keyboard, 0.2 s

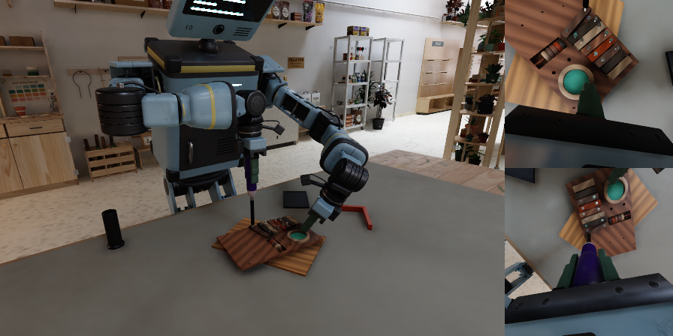R -12 279 767, 0 100 0, 39 0 -92, 34. L 141 428 730, -48 85 23, 44 0 90, 0. Base. Camera 472, -1 31 95, 100 3 0

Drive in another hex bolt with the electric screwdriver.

R> x14
